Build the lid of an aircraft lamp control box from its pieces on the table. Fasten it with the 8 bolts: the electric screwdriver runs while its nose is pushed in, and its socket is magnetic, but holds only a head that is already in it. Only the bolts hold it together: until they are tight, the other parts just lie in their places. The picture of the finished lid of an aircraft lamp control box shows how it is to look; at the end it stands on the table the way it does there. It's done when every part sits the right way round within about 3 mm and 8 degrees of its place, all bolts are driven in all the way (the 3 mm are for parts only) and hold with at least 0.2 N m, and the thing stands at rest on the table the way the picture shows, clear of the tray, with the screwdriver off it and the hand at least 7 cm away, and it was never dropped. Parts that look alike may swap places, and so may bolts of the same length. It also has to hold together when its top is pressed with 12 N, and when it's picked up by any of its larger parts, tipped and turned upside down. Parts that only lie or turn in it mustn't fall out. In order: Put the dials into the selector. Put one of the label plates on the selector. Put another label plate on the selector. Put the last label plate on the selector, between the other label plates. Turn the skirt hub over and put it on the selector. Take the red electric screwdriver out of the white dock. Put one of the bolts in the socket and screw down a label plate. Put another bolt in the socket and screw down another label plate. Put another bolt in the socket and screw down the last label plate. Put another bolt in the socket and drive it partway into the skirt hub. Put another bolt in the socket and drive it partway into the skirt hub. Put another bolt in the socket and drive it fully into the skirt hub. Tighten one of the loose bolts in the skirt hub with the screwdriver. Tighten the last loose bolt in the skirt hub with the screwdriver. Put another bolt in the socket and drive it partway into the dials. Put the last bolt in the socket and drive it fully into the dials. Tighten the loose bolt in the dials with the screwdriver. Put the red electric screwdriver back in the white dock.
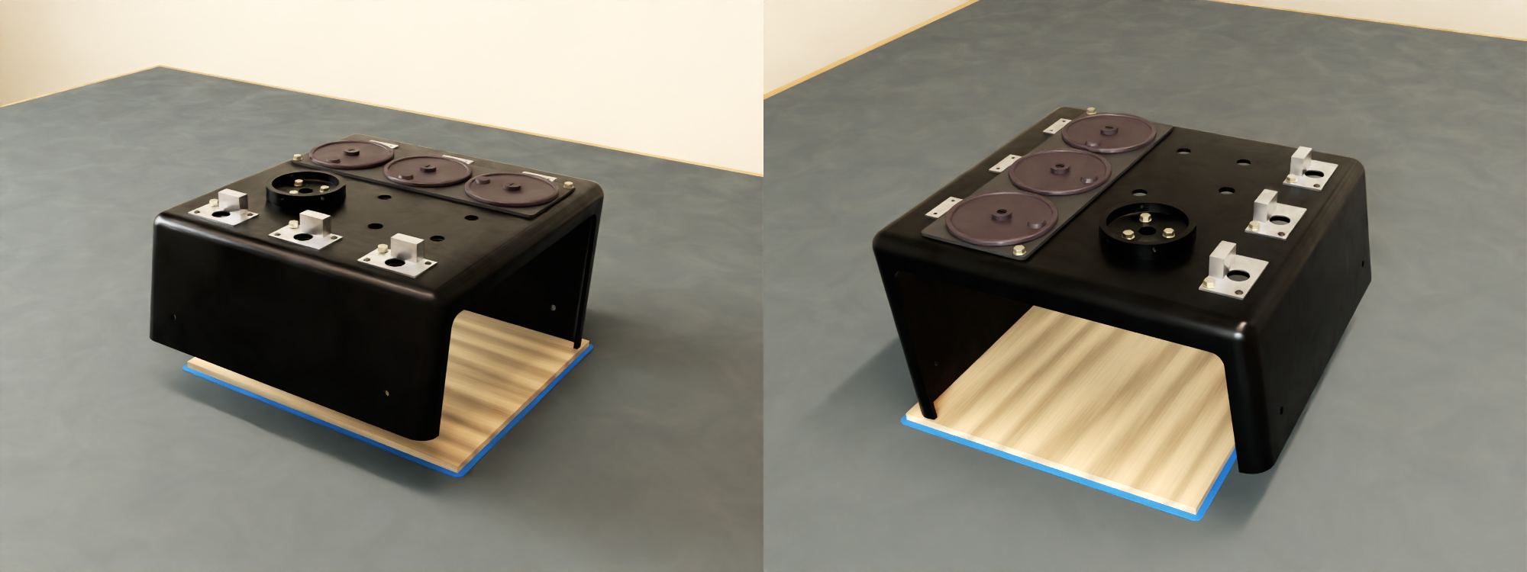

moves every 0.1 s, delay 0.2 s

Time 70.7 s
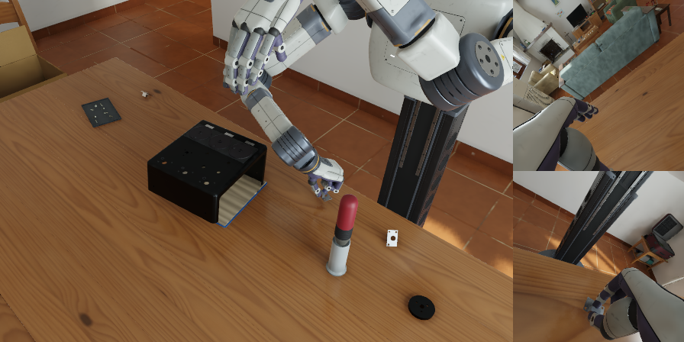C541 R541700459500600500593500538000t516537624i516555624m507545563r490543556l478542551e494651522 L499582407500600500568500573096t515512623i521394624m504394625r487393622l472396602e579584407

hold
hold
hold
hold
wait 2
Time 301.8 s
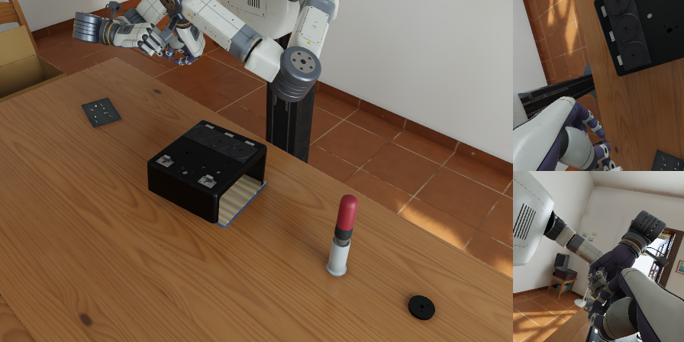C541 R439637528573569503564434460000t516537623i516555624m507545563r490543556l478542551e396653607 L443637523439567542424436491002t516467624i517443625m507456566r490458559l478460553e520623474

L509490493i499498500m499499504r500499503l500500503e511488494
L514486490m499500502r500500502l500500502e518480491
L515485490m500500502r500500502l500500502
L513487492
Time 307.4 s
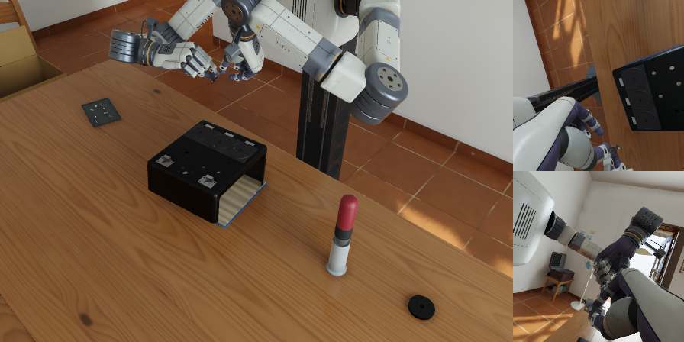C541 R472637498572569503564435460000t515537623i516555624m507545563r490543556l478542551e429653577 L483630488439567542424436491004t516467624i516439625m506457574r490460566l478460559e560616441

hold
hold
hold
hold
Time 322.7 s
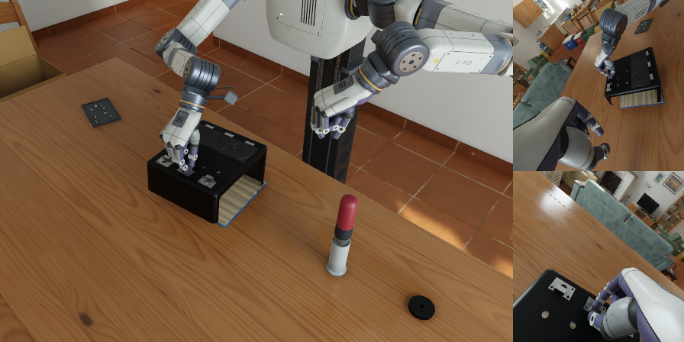C541 R457675456505600492443497418000t516537624i516555624m507545563r490543556l478542551e438648556 L536634434500600500600500495004t516467624i516439625m506457574r490460566l478460559e635600456

R502500499
R502500500
R501501501
R500501501
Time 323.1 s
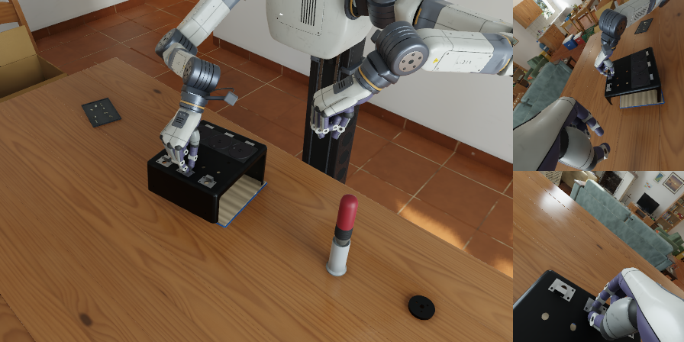C541 R457675456505600493443497418000t515537624i516555624m507545562r490543556l478542551e439648555 L536634434500600500600500495004t516467624i516439625m506457574r490460566l478460559e635600456

hold
hold
hold
hold
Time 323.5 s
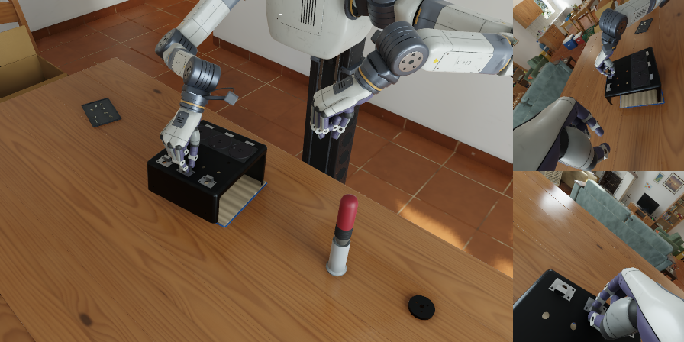C541 R457675456505600492443497418000t515537624i516555625m507545562r490543556l478542551e439648556 L536634434500600500600500495004t516467624i516439625m506457574r490460566l478460559e635600456

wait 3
Rt501508498i501492497
R500500500t501507498i501493498
Rt501505499i501496499
R500499500t500501500i500499500
Rt500499500i500501500
R500499500t500497500i500503500
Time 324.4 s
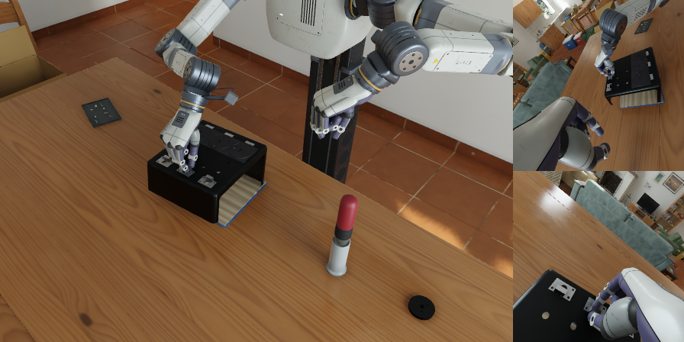C541 R457675456505600493443497418000t516537624i516556625m507545562r490543556l478542551e439648556 L536634434500600500600500495004t516467624i516439625m506457574r490460566l478460559e635600456

Rt500495499i499504499
hold
Rt500497500i499504500m500500502r500499502l500499501
Rt500498501i500503501m500499507r500498506l501498505
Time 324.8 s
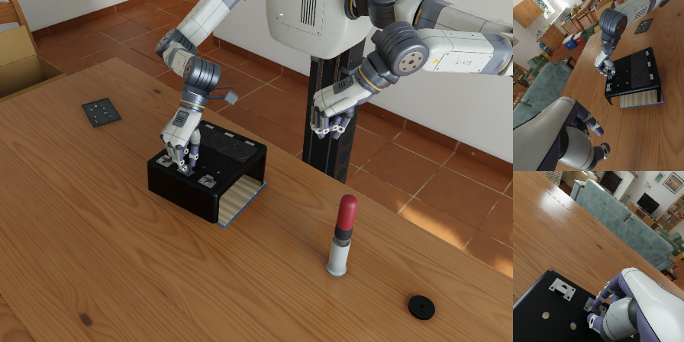C541 R457675456505600493443497418004t515533624i516559624m507545562r490543556l478542551e439648556 L536634434500600500600500495004t516467624i516439625m506457574r490460566l478460559e635600456

R500499500t500498501i500503501m500500506r500499504l500498504
R500497500m500498505r500497504l501498504
R500493500m499498504r500498504l500499504
R500489500i499501500m499499504l500499504e495494497
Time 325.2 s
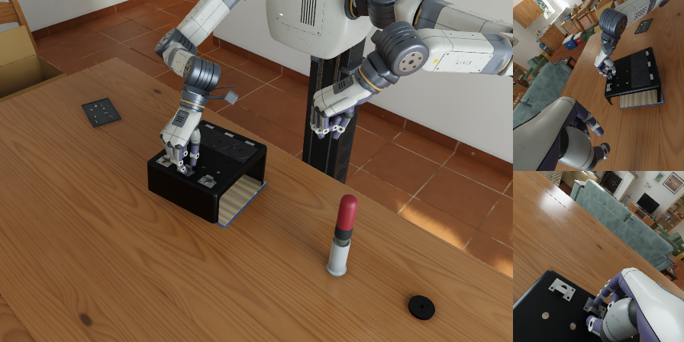C541 R457675456505600493443497418009t515530624i516563625m507544568r490541560l478540555e439648556 L536634434500600500600500495004t516467624i516439625m506457574r490460566l478460559e635600456

R500486500t500492500i499508500l500500503
R500485500t500485500i500515500r500500502
R500486500t500486500m500501502
R500492500i500508500r500501501
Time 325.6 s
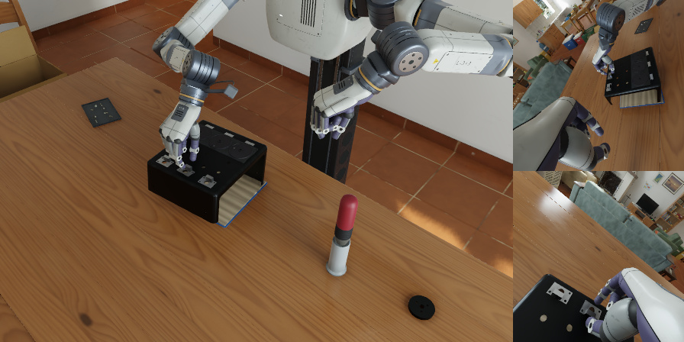C541 R457670456505600492443497418014t515526624i515568625m506543573r490539564l478539559e437646555 L536634434500600500600500495004t516467624i516439625m506457574r490460566l478460559e635601456

Rr500501501
hold
hold
hold
hold
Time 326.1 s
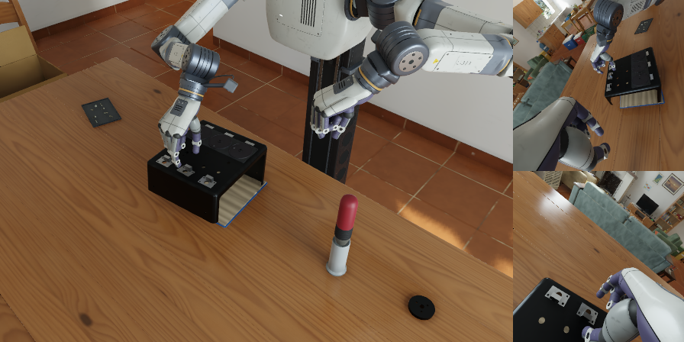C541 R457667456505600493443497418032t515514624i515579625m506544574r490540566l479539559e437645554 L536634434500600500600500495004t516467624i516439625m506457574r490460566l478460559e635601456

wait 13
R500502500t500509500i500492500
R501507501499502503500t500513500i500488500
R501513502499503506500t500512500i500488500
R502515502500503507500t500502499i500497499
R501515501500502505500t500506498i500493498m500500498r500500498l500500499
R500512500500501503500t501510497i501489497m500500497r500500497l501500497
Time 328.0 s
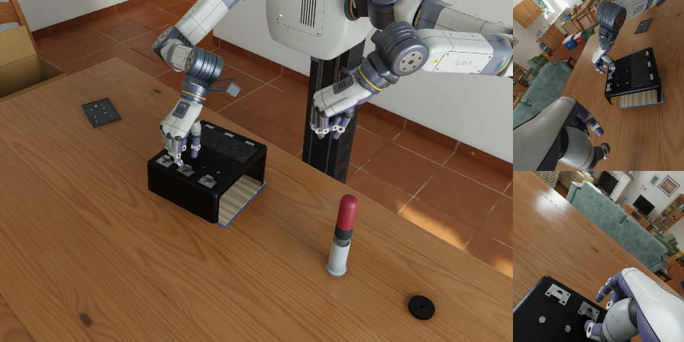C541 R457670456501600492442494419016t515525624i515569626m506544574r490540566l479539559e438646554 L536634434500600500600500495004t516467624i516439625m506457574r490460566l478460559e635601456

R499508500t501511498m500500497r500500497
R500505500m500500497r500500497l501501497
Rt500504500i500497500m500500497r500500497l501500498
Rt500503500m500500497r500500497l500500498
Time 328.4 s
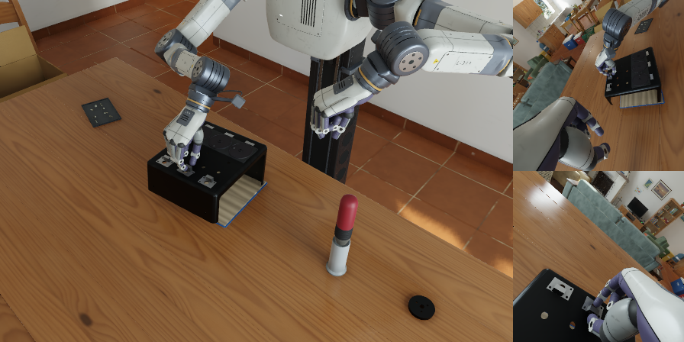C541 R457675457496600492440491420002t516534622i516558623m506544571r490540563l479539557e439648554 L536634434500600500600500495004t516467624i516439625m506457574r490460566l478460559e635601456

R500501500t500503499i501496499m500500497r500500497l500500498
Rt500504499i501495499m500500497l500500498
Rt500504499i501495499m500500497r500501497l500501498
Rm500500497l500501498
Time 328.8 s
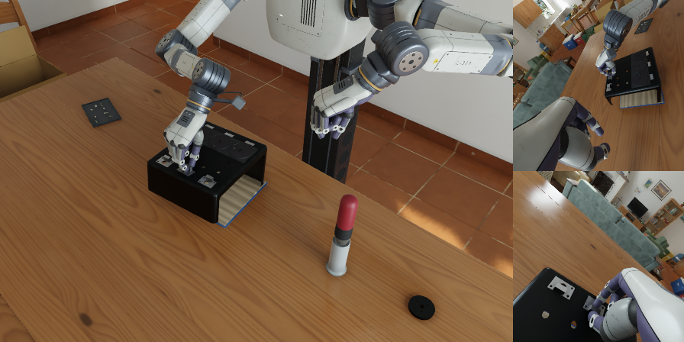C541 R457676457496600492440491420000t516537622i516557623m506544568r490540560l479540554e439648555 L536634434500600500600500495004t516467624i516439625m506457574r490460566l478460559e635601456

Rt500505499i501494498
Rm500501498r499501499l500501499
Rl500501499
Rr500501499
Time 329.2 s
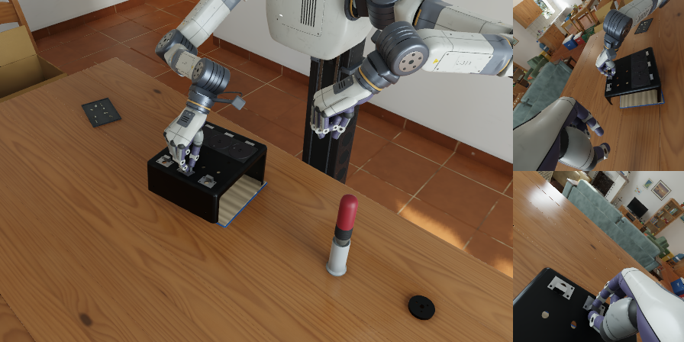C541 R457676457496600492440491420000t516538622i517556624m506544564r490541557l479541552e439648555 L536634434500600500600500495004t516467624i516439625m506457574r490460566l478460559e635601456

Rr500501499
hold
Rr500501499
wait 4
R500500500
R500498500
R500494500
R501485499t501505499
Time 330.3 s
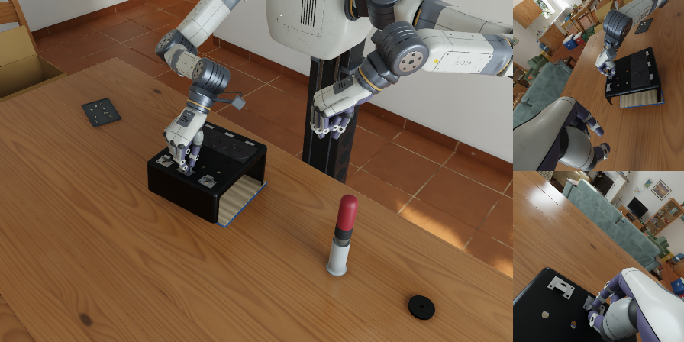C541 R457676457496600492440491420000t516537622i517556624m506545563r490543556l478542551e439648555 L536634434500600500600500495004t516467624i516439625m506457574r490460566l478460559e635601456

R501476499
R500475500i500494498e495488493
R499480500t501506498
R499488500i501493498
